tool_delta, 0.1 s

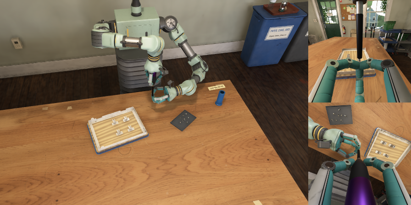R 6 874 979, -3 100 -1, -97 -3 -24, 24, tips 0 -22 144, 17 9 144, -17 9 144. L 4 1009 978, -94 6 -33, -32 -50 81, 0, tips 0 7 132, 6 -3 131, -6 -3 131. Base. Camera 1165, 1 73 68, 100 -2 0

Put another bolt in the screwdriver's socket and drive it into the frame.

R499502495500500500486t502525485i469479473m523485484 L499499490500500500500t500497498i494503496m505503497 B500500500
